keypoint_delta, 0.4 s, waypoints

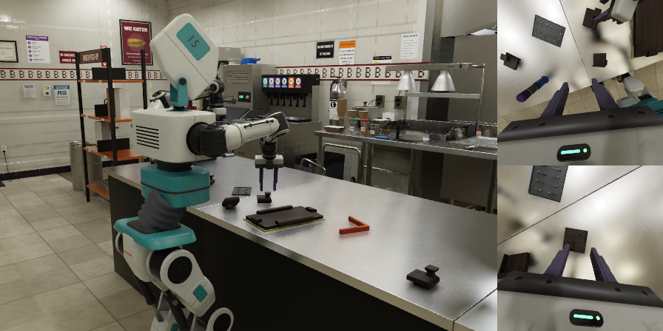R 93 513 1958, -1 97 26, 100 0 5, 52. L -149 295 1965, 0 100 0, 44 0 -90, 58. Base. Camera 588, 0 20 98, 100 0 0

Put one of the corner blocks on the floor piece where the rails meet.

R500527509498499499498500498 B500500500
